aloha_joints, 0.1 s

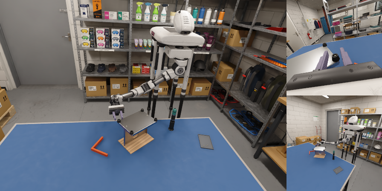R joints 89 54 -49 56 -59 59 -80, 711 -560 977, 99 16 -6, 16 -99 0, 38. Torso joints 688. Base. Camera 1638 -561 1700, -85 15 -50, 14 99 7
[1.548, 0.949, -0.859, 0.974, -1.038, 1.037, -1.405, 0.35, 0.688, 0.000, 0.000, 0.000]

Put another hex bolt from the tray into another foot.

[1.587, 1.021, -0.958, 1.031, -1.145, 1.020, -1.248, 0.35, 0.688, 0.000, 0.000, 0.000]
